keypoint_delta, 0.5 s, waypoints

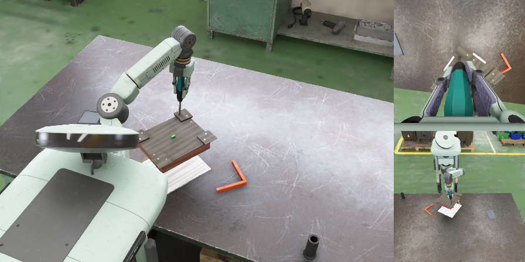R -79 1116 1411, -8 100 2, 94 9 -32, 27. Base. Camera 1448, -1 69 73, 100 1 0

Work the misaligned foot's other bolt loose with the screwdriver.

R499508500525502492475498509
